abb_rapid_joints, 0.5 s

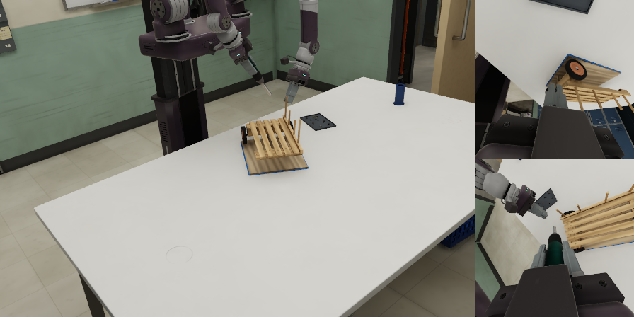R joints -3 -2 57 119 99 32 -127, 303 -58 312, 15 54 -83, 57 -73 -37, 31. L joints 8 52 42 86 66 32 -19, 344 121 134, -14 -51 -85, 84 -52 18, 2. Torso joints 878. Base. Camera 1249 -1344 794, -56 69 -47, 80 60 -8
T_ROB_R: MoveAbsJ [-2.6,-1.9,56.6,118.8,98.8,32.3,-126.6], vmax, fine, tool0;
T_ROB_R: g_MoveTo 31.3;
T_ROB_L: MoveAbsJ [8.1,51.6,41.9,86.1,65.8,32.3,-18.8], vmax, fine, tool0;
T_ROB_L: g_MoveTo 1.9;
Set_torso [877.8];
Set_base [0.0,0.0,0.0];

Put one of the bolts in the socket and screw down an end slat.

T_ROB_R: MoveAbsJ [-7.2,-3.4,69.9,111.2,109.2,39.3,-139.2], vmax, fine, tool0;
T_ROB_R: g_MoveTo 21.1;
T_ROB_L: MoveAbsJ [9.0,51.8,40.1,90.8,69.0,39.5,-4.2], vmax, fine, tool0;
T_ROB_L: g_MoveTo 3.8;
Set_base [-0.1,-0.2,0.0];
